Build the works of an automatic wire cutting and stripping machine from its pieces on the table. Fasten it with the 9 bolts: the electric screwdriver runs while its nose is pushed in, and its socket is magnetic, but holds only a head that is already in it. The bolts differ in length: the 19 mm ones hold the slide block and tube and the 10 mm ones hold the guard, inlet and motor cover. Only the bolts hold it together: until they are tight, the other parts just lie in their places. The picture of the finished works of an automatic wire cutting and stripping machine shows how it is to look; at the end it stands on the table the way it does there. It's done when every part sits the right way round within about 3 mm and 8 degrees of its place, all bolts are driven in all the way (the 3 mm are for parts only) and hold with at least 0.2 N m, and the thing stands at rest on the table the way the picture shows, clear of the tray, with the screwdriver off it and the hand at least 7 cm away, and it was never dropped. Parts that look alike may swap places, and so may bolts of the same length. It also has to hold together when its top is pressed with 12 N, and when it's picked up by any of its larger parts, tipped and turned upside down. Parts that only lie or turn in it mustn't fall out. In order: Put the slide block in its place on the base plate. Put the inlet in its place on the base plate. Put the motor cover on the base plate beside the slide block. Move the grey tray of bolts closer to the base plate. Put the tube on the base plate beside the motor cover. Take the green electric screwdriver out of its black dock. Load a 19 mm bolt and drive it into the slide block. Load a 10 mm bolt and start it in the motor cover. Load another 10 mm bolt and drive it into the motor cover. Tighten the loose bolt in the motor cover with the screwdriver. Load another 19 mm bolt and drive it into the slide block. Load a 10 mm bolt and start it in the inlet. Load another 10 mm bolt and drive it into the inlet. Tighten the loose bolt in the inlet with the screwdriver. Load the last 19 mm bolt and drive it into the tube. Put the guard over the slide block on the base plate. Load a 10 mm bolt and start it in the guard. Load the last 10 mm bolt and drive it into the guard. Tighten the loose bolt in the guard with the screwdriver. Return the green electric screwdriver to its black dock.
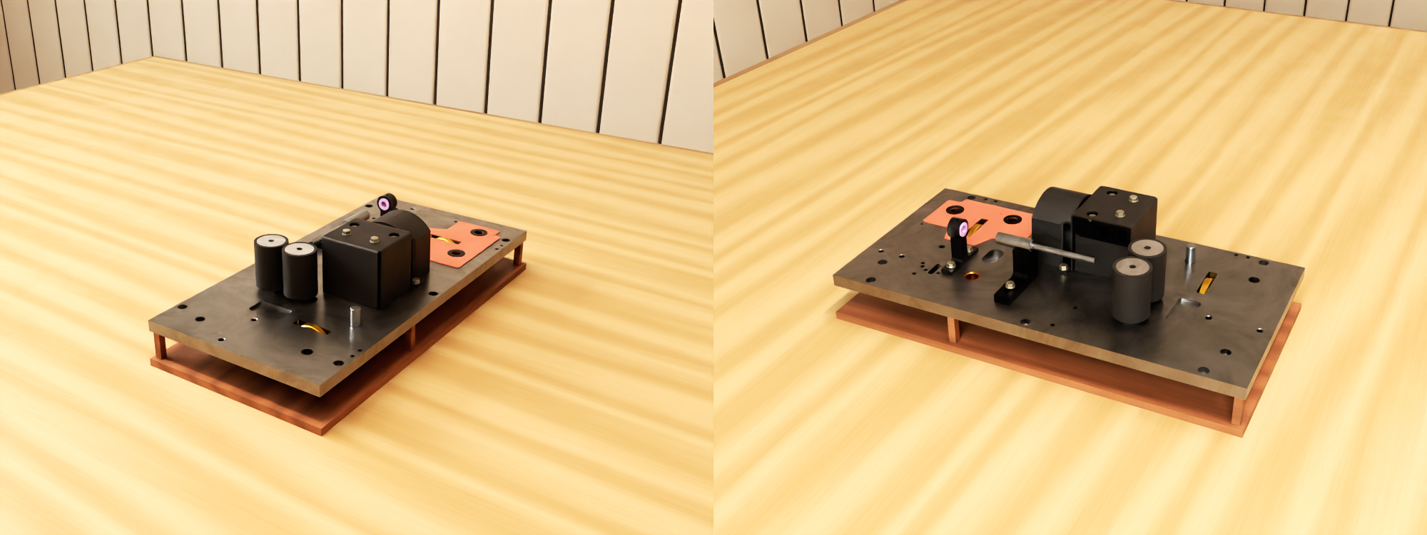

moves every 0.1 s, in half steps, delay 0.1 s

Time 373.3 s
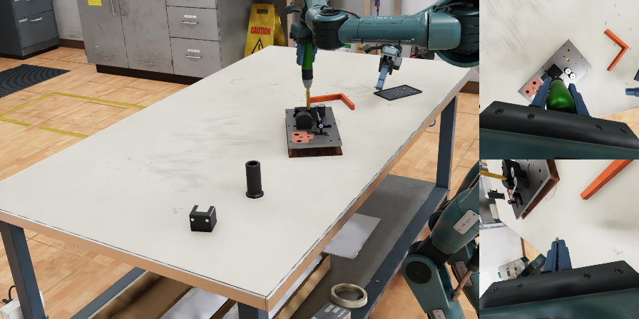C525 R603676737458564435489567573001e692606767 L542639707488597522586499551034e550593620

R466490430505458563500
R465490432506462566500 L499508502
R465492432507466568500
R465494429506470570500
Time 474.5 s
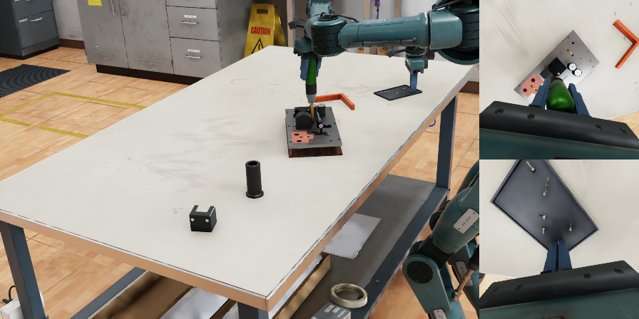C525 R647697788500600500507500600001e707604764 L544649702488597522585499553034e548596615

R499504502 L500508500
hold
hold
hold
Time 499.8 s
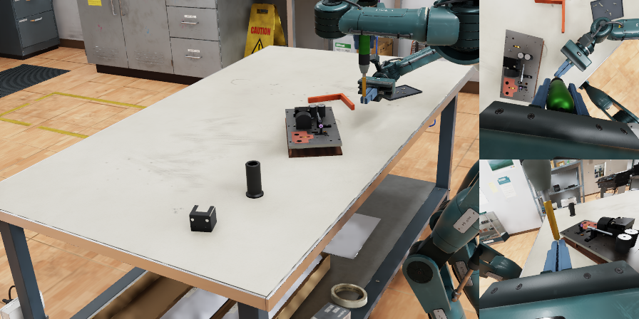C525 R586671702447512416415500553001e685637754 L586630705502597525600499496034e552588625

L497500501
L498500499
hold
L499500497
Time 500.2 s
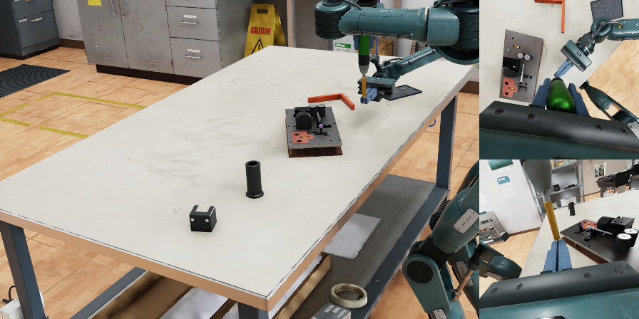C525 R586672702447512416415500553001e685637754 L586630705503597525600498496034e552588625

L501500498
L504500498
L504500500
L503500502
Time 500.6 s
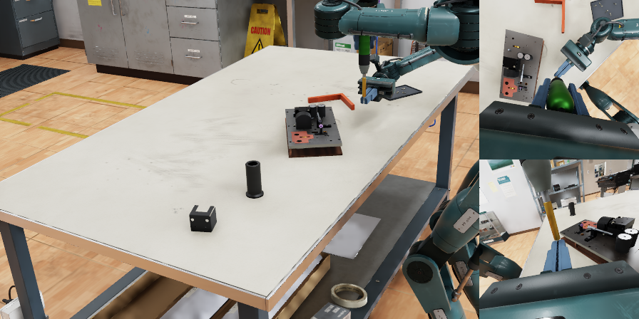C525 R586672702447512416415500553001e685637754 L586630705502597525600499496034e552588625

hold
L501500503
L499500502500488500500
L498500499500470500500
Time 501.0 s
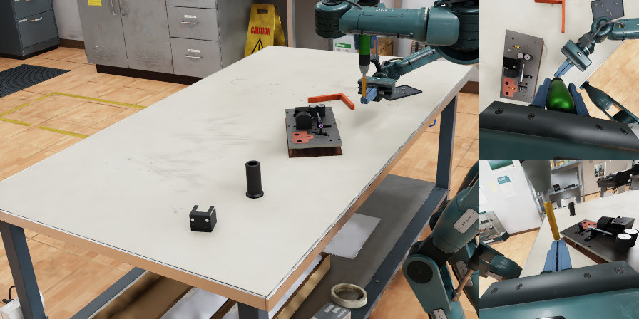C525 R586672702447512416415500553001e685637754 L586630706501597525600499500034e552588626

L495500497500456500500
L495500497500448500500
L495500497500444500500
L497500498500444500500
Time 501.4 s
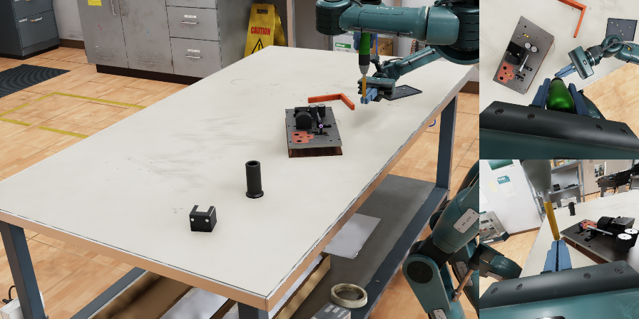C525 R586672702447512416415500553001e685637754 L585630705490597523591499541034e553586627

L497500498500444500500
L497500498500446500500
L497500498500446500500
L497502498500444500500
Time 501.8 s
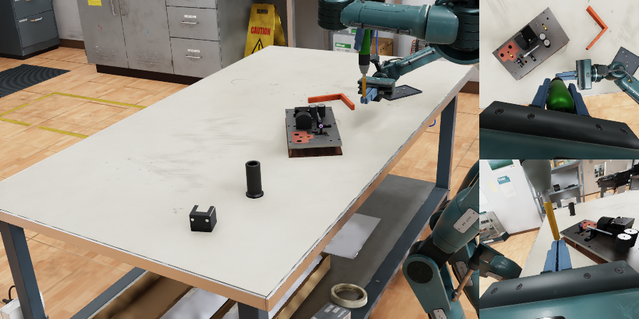C525 R586672702447512416415500553001e685637754 L584630705483597518571500571034e555584631

L498502496500444500500
L498500496500446500500
L498498496500452500500
L499498497500464500500
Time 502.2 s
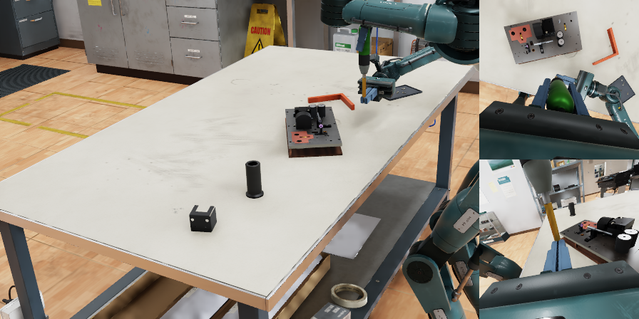C525 R586671702447512416415500553001e685637754 L584630704477597509538500593034e557583635

L501498498502490501500
L502498501502522501500
L501498503500544500500
L501498503500552500500
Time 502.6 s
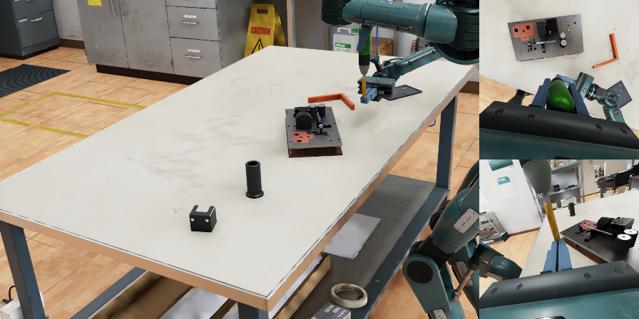C525 R586671702447512416416500554001e685637754 L584630704479597513551500586034e557583634

L502498504500554500500
L502498504500554500500
L505498503500554500500e490514485
L503498502500550500500
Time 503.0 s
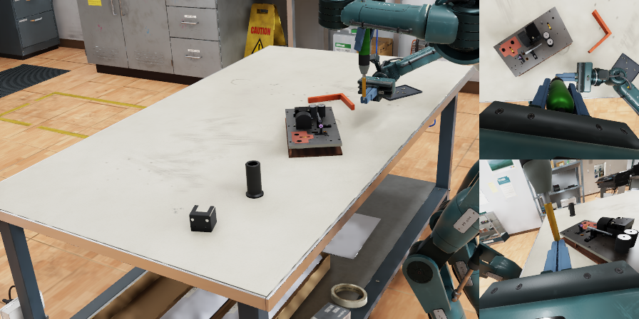C525 R586671702447512416415500553001e685637754 L584630705485597520578499562034e554585630

L503498499500532500500
L503500499500508500500
hold
hold
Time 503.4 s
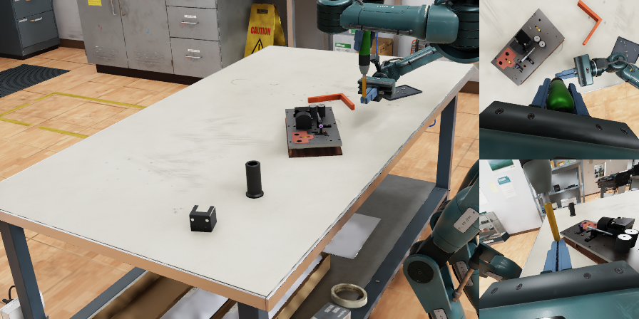C525 R586671702447512416415500553001e685636754 L585630705487597521586500552034e554586629

L500498500500498500500
hold
hold
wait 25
R500500500500500500514
